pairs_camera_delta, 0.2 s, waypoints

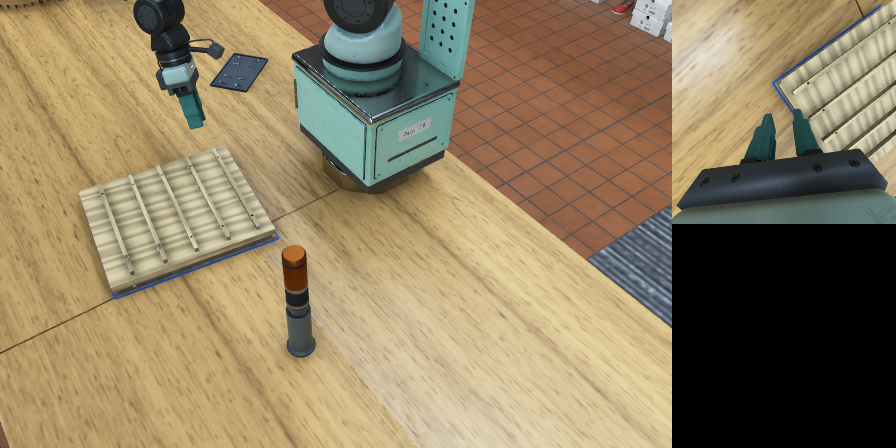R -291 -219 1341, 21 84 51, 5 51 -86, 27. Camera 912, -1 -69 -73

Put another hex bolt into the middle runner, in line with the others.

position x=+3 y=-36 z=+39 rotation rx=+1.0 ry=+8.2 rz=-3.7
